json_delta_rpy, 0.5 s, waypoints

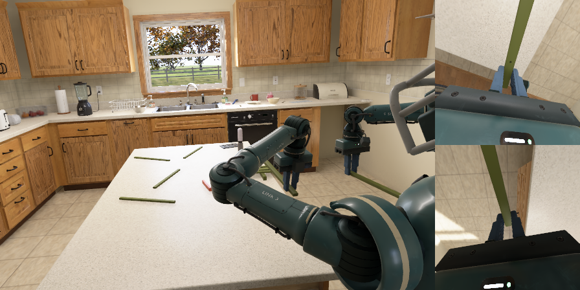R 521 -135 262, 0 0 -100, 0 100 0, 17. L 473 136 265, 17 0 -98, 0 -100 0, 17. Base. Camera -348 586 662, 93 -24 -26, -26 -96 -5

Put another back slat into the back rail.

{"right": {"position": {"x": 1.0, "y": -0.5, "z": 0.0}, "rotation": {"roll": 0.1, "pitch": 0.1, "yaw": 0.0}, "grip": 0.00}, "left": {"position": {"x": -0.2, "y": -0.7, "z": 0.1}, "rotation": {"roll": 0.0, "pitch": -0.1, "yaw": 0.0}, "grip": 0.00}, "base": {"forward": 6.6, "left": -65.6, "turn_left": 11.0}}
